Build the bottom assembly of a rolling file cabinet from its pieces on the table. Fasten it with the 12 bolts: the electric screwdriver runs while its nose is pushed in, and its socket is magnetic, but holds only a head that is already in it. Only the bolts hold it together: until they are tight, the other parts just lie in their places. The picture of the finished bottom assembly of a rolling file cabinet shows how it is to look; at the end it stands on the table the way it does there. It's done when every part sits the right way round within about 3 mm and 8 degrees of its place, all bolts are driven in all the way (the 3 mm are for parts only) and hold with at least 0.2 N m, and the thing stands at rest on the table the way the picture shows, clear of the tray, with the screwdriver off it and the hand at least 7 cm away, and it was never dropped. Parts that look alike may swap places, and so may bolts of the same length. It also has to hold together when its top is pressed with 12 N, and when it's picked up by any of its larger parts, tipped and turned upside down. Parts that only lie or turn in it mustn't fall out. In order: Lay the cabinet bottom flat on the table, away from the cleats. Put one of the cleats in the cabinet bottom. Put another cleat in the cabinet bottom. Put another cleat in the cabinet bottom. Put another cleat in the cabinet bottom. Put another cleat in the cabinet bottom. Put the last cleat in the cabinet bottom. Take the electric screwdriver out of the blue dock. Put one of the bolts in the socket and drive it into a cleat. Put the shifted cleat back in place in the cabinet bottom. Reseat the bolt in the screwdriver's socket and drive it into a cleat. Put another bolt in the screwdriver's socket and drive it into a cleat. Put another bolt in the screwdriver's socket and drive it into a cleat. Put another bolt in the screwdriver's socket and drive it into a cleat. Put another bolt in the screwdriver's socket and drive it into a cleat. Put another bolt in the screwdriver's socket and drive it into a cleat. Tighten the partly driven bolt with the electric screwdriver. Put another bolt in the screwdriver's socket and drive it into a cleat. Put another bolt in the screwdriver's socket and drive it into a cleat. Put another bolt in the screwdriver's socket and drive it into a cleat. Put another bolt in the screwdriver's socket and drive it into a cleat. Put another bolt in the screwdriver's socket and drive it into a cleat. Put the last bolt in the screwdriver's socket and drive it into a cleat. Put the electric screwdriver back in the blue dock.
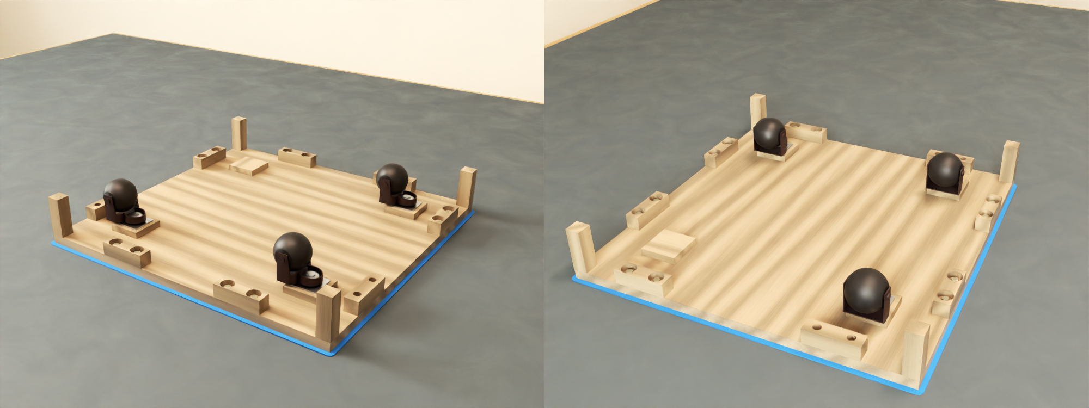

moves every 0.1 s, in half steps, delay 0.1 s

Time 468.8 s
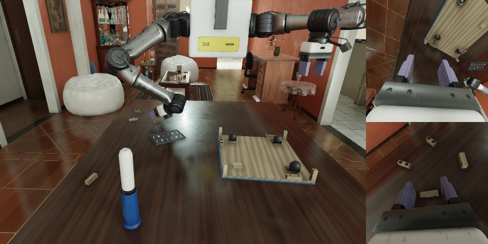C523 R466605529436552557566498575058e430535501 L623540461498600501403498475055e684488512

R502528501500500500496
R502516501
hold
R498500499500500500506
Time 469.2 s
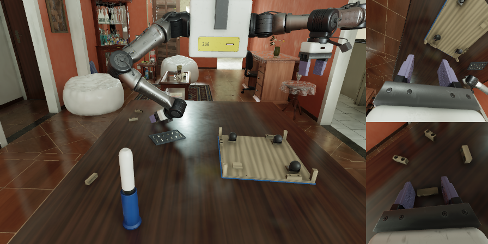C523 R466610529436552557566498575057e433538501 L623540461498600501403498475055e684488512

R498498499500500500490
R500500500500500500460
R500500500500500500460
R500500500500500500490
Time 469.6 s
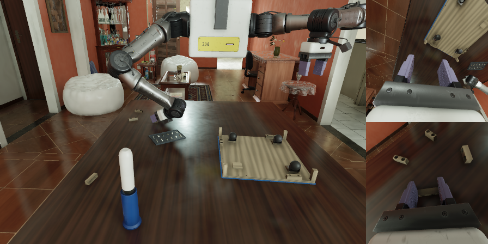C523 R466610529436552557566498575046e432538501 L623540461498600501403498475055e684488512

R500500500500500500490
R500500500500500500490
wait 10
R500486500
R501466498
R510456491496496494500
R525458483490492486500
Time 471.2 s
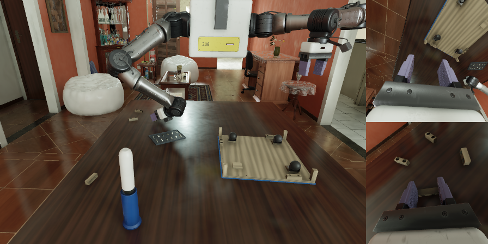C523 R466607529436552557566498575046e431536501 L623540461498600501403498475055e684488512

R551468469481486475500
R576478452474478464500
R589490444471474456500
R592498443472472452500
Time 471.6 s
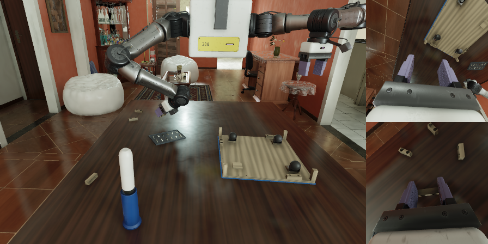C523 R475600523441568543558498582046e432531498 L623540461498600501403498475055e684488512

R591508445473472448500
R594516443476472447500
R594524442478472446500
R593530439480472447500
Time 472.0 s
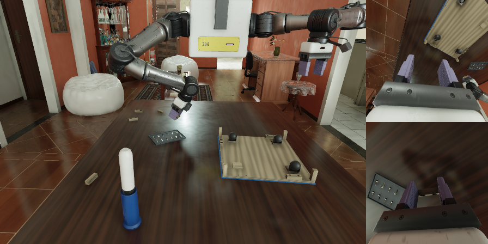C523 R493601512463591518539497592046e437530493 L623540461498600501403498475055e684488512

R585534445483476452500
R574538451487480457500
R552534467491486470500
R527528482496490482500
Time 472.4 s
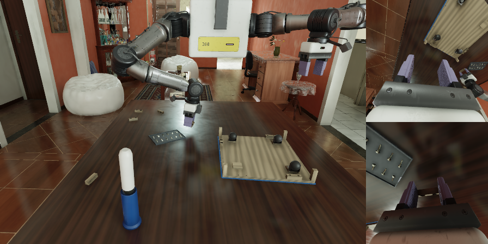C523 R510608500494600503522498598046e440533492 L623540461498600501403498475055e684488512

R511524493499496491500
R501524496499500497515
R499516497500500500512
R498508499
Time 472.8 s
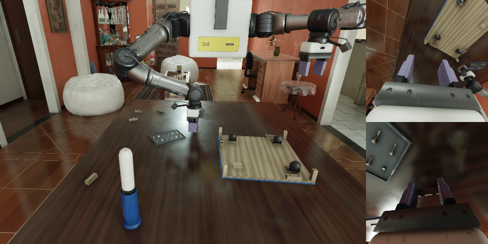C523 R514613498502600501518499598046e441535493 L623540461498600501403498475055e684488512

hold
hold
hold
hold
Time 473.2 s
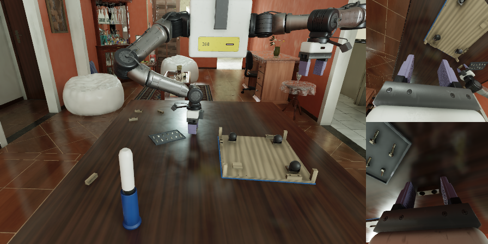C523 R514614497502600501517498598058e441536493 L623540461498600501403498475055e684488512

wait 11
R506502500
R513504500
R518504498500498500500
R516502495
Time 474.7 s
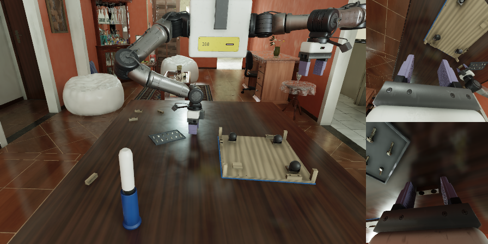C523 R515615497502600501517498598058e442536493 L623540461498600501403498475055e684488512

R510500495
hold
hold
R500500500500500500460
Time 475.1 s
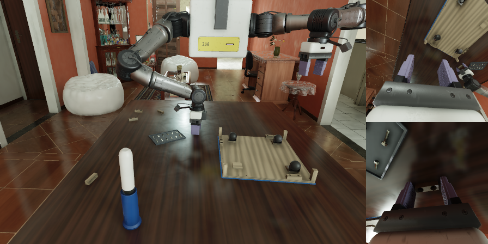C523 R517615497502600501517498599058e444537492 L623540461498600501403498475055e684488512

R500500500500500500460
R500500500500500500460
R500500500500500500460
R500500500500500500460
R500500500500500500490
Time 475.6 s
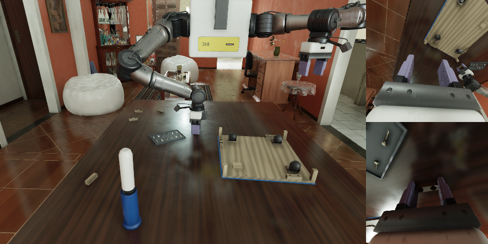C523 R517615497502600501517498599046e444537492 L623540461498600501403498475055e684488512

R500500500500500500490
R500500500500500500490
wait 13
R500482500
R500460500
R506440494500510500500
R518436489500522500500
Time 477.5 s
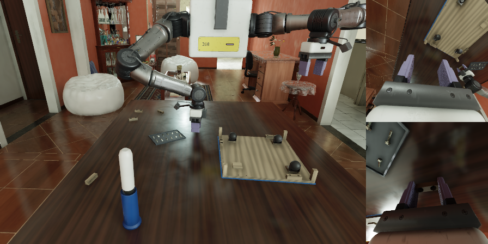C523 R518611497502600501517498599046e444535491 L623540461498600501403498475055e684488512

R539448484500538500500
R555466481500552500500
R565478478500562500500
R565480476500564500500
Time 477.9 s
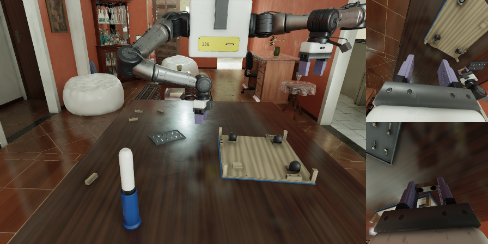C523 R524601494502600501540498591046e447533488 L623540461498600501403498475055e684488512

R563482477500562500500
R563484477500562500500
R565486478500564500500
R565488478498564499500
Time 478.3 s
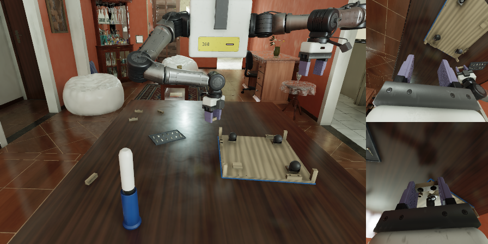C523 R538597490502600500576498565046e459538485 L623540461498600501403498475055e684488512

R563490477498562499500
R561494477500562500500
R558498478501562498500
R556504479498558499500
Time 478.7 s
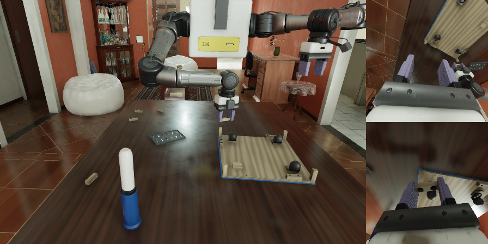C523 R552595485502600499597498524046e471542484 L623540461498600501403498475055e684488512

R541526485498542499500
R525546490500526500500
R508556494
R501552498
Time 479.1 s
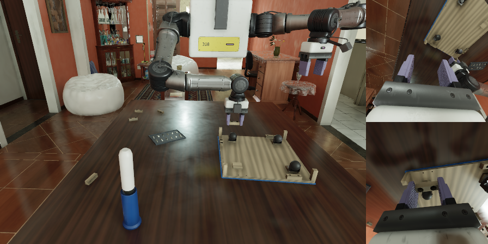C523 R561599482502600498600498493046e480547486 L623540461498600501403498475055e684488512

R497534501498500499500
R499514502
hold
hold
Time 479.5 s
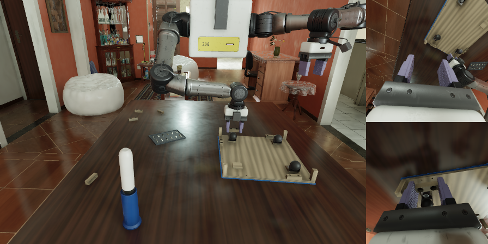C523 R562607482502600498600498491046e480550487 L623540461498600501403498475055e684488512

hold
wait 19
R501508498
R501522498
R501526498
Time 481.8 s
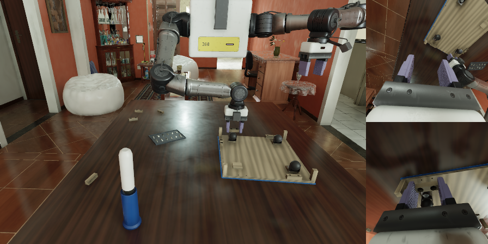C523 R562607481502600498600498491046e480550488 L623540461498600501403498475055e684488512

R500522500
R500514500
R498512499
R498508499
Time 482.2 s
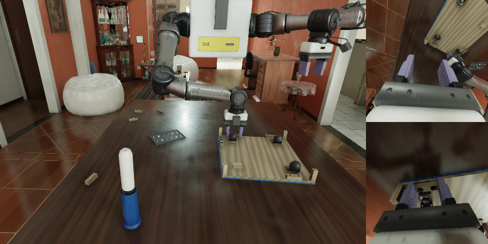C523 R562612481502600498600498491046e481552489 L623540461498600501403498475055e684488512

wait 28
R500502500500500500514
R500502500500500500510
hold
hold
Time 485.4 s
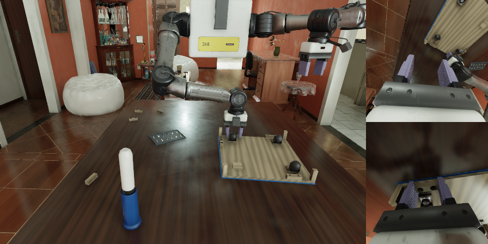C523 R561613481502600498600498492046e481552489 L623540461498600501403498475055e684488512

hold
hold
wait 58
R500488500
R498468499
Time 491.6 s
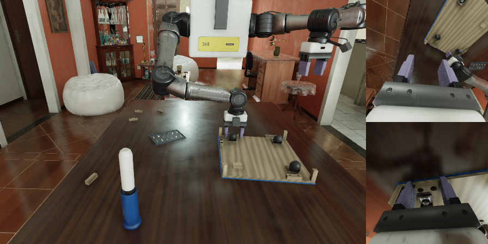C523 R561613481502600498600498492056e481552489 L623540461498600501403498475055e684488512

R492444506502502501500e484486492
R480430516506506500500
R464434538513510498504
R444448557520512496500
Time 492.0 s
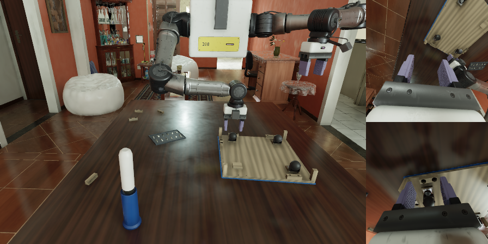C523 R560603483502600499599498490056e478549487 L623540461498600501403498475055e684488512

R432462570525514496500
R426468574525516496500
R426472574525516494500
R428480575525516494500
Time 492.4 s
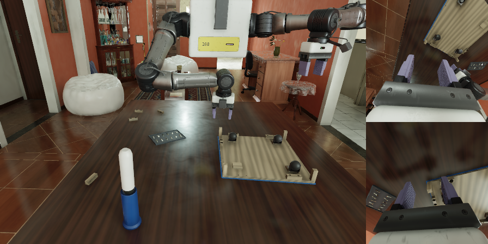C523 R547593495506599514598497480060e463549491 L623540461498600501403498475055e684488512

R428484575525516494500
R425484576526516492500
R422484573526516492503
R422486568526516492500
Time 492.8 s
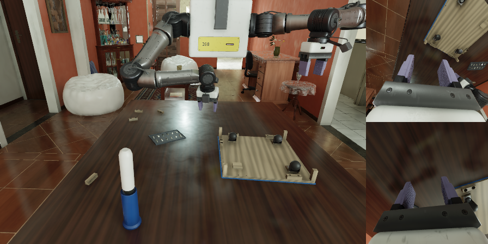C523 R532589510513595529595496468060e445550501 L623540461498600501403498475055e685488512

R425490569526516492500
R427492570525516490500
R427496572525516490497
R424496573523516489500
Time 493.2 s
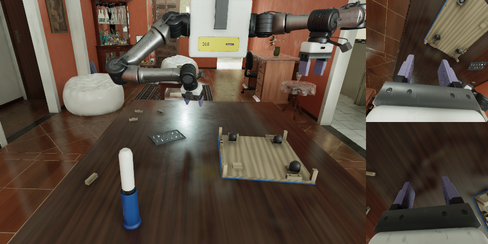C523 R517586524524587543590497457063e425546516 L623540461498600501403498475055e684488512

R424496573524516487500
R424498573522516486500
R425502569522516486505
R427506566522516486514
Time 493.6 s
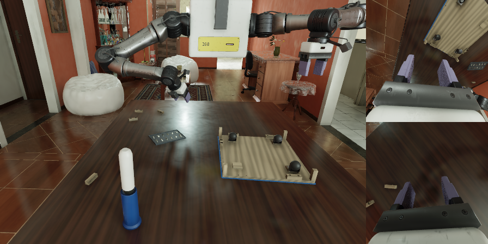C523 R501585539537576553584497446058e408534536 L623540461498600501403498475055e685488512

R425512563522514486500
R426518561520514486500
R428524562518514485500
R428528562518516485503
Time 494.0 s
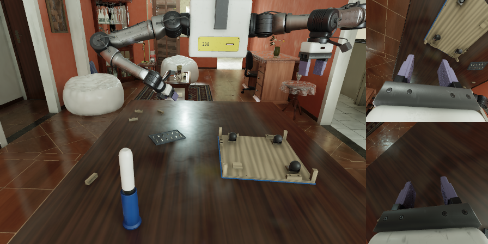C523 R486588552550564559578497437058e399519552 L623540461498600501403498475055e685488512

R437536554517514489493
R455546539511508493500
R478552522506504496500
R496552507
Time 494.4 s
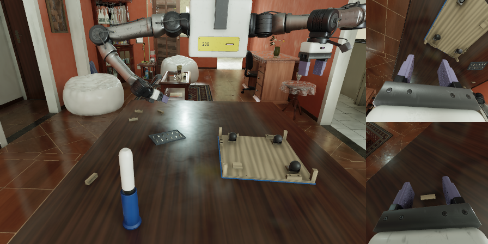C523 R473595563560553560571498430061e397512559 L623540461497600501403498475055e684488512

R500538500
R501520498
hold
hold
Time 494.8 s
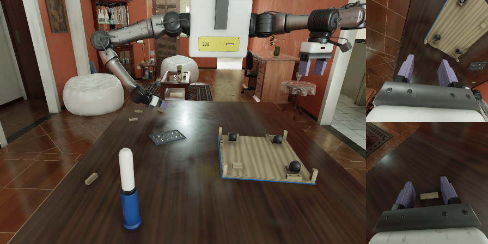C523 R472603564561551560571498429058e398518557 L623540461498600501403498475055e684488512

hold
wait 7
R500502500500500500503
R498516499
R498530499
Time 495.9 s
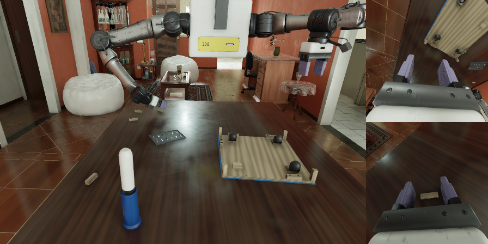C523 R472603564561552560571498429058e398518557 L623540461498600501403498475055e684488512

R499534497
R499526497500500500496
R498514499
hold
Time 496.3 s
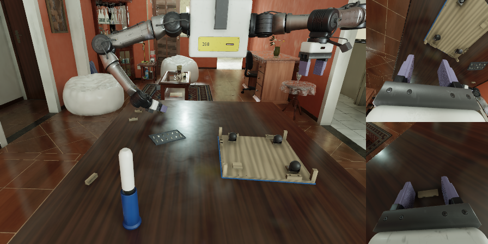C523 R472609563561551560571498429061e399522556 L623540461498600501403498475055e684488512

R500502500500500500506
R500500500500500500490
R500500500500500500460
R500500500500500500460
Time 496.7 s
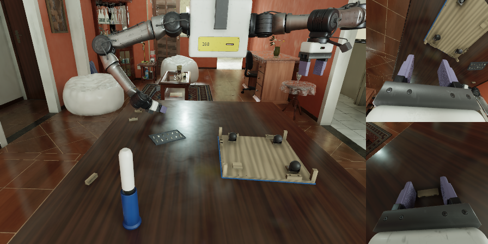C523 R472609563561551560571498429057e399523556 L623540461498600501403498475055e684488512

R500500500500500500460
R500500500500500500460
R500500500500500500490
R500500500500500500490
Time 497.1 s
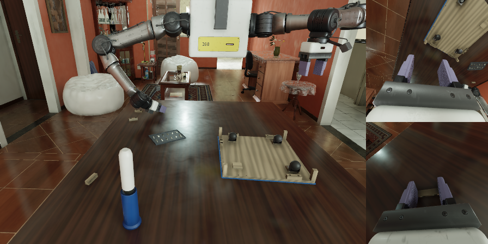C523 R472610563561551560571498429046e399523556 L623540461498600501403498475055e684488512

R500500500500500500490
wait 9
R500498500
R502484501
R503466499
R510460491497500503500
R522464478491500507500
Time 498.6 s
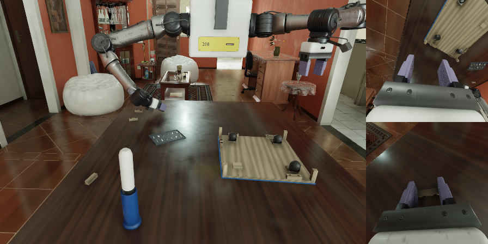C523 R472605563561552560571498429046e398520557 L623540461498600501403498475055e684488512

R544472458485500514500
R564478437481500519500
R575484429478500522500
R578488427475500523500e521548452
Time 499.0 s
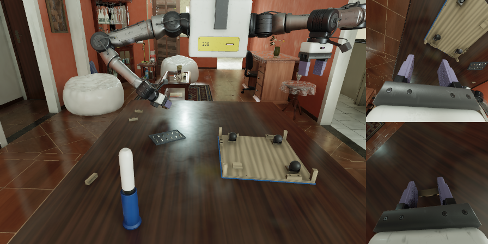C523 R482600553554565554571498430046e398520555 L623540461498600501403498475055e684488512

R575494429474500525500
R570498425474500525500
R570502425473502524500
R574504426473502524500
